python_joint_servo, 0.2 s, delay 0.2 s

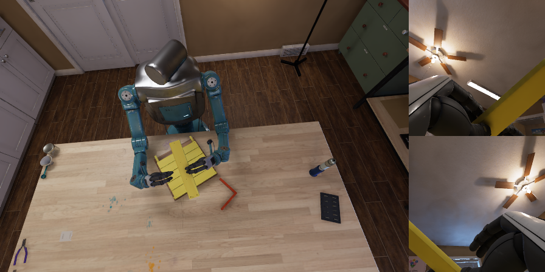R joints 54 3 -6 74 125 -56 -40, 619 -47 320, -8 99 12, 57 -5 82, 28, tips 15 26 124, 21 68 126, 4 68 126. L joints 47 7 -10 94 109 -38 -29, 610 42 328, 17 -99 1, -55 -10 -83, 5, tips 15 -36 125, 21 -56 126, 4 -57 125. Torso joints 190. Base. Camera 883 121 1157, -46 2 -89, 17 98 -6
right.servo_j([0.947, 0.053, -0.104, 1.290, 2.184, -0.980, -0.691])
right.gripper.move(0.028)
right.move_thumb(0.015, 0.026, 0.124)
right.move_index(0.021, 0.068, 0.126)
right.move_middle(0.004, 0.068, 0.126)
left.servo_j([0.825, 0.122, -0.173, 1.642, 1.896, -0.657, -0.506])
left.gripper.move(0.005)
left.move_thumb(0.015, -0.036, 0.125)
left.move_index(0.021, -0.056, 0.126)
left.move_middle(0.004, -0.057, 0.125)
torso.move(0.190)
base.move(0.000, 0.000, 0.000)

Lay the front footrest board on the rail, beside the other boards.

right.servo_j([0.929, -0.012, -0.115, 1.301, 2.171, -0.941, -0.715])
right.move_thumb(0.015, 0.025, 0.124)
left.gripper.move(0.000)
left.move_thumb(0.017, -0.054, 0.118)
left.move_index(0.020, -0.043, 0.121)
left.move_middle(0.005, -0.051, 0.123)
